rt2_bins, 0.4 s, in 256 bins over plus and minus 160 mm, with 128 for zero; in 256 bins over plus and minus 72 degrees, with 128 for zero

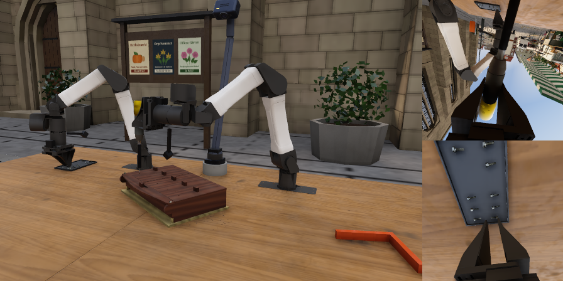R 210 -577 27, 2 -3 -100, -8 100 -3, 21. L 300 -154 228, -18 -98 2, 98 -18 2, 29. Camera 1119 433 368, -91 -37 -19, -38 93 1

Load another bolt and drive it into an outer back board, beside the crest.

0 127 129 126 129 129 128 184 128 128 128 128 128 128 172
